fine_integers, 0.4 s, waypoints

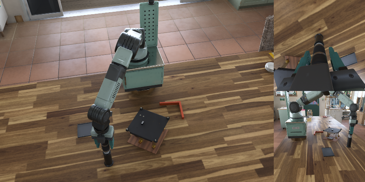R 542 -277 166, 0 0 -100, -29 -96 0, 56. Camera 1272 -223 1213, -71 11 -70, 18 98 -3
54237,-27669,16572,31064,-4647,-27,5620

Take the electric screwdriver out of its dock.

54237,-27670,15172,31039,-4781,148,5620
